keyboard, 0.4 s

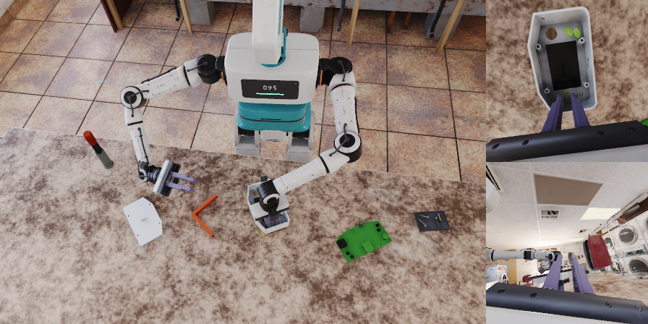R -268 1164 653, 79 -41 -46, -36 31 -88, 23. L 12 1372 590, 4 100 0, 95 -4 32, 20. Base. Camera 2176, -6 84 54, 100 7 0

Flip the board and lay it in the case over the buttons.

R> d11 r17 s1 k4 q2 j13 z4 L> d12 r42 s3 q4 j1 z28
